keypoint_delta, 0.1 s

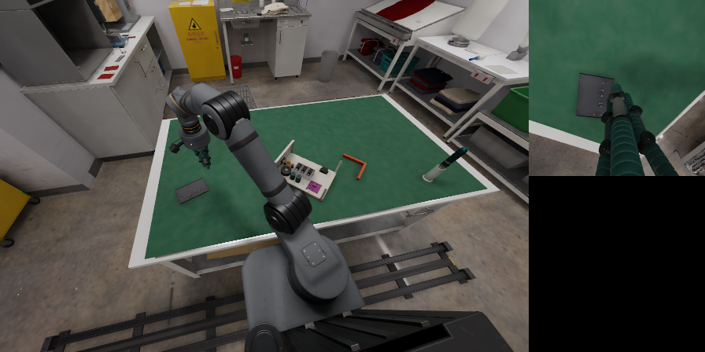R -256 601 512, 0 100 0, 100 0 -6, 9. Base. Camera 771, 0 80 60, 100 0 0

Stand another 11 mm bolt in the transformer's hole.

R501499500503500499494501500 B499450499
